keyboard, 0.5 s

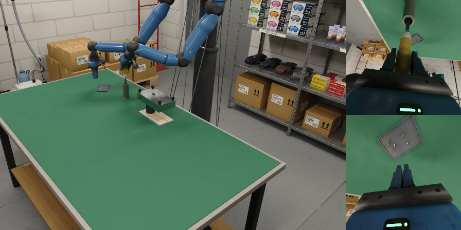R -536 880 2162, 0 100 0, -34 0 -94, 7. L -295 741 1992, -31 79 53, -86 0 -51, 39. Base. Camera 965, 2 48 88, 100 -3 0

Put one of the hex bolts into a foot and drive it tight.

L> r63 x39
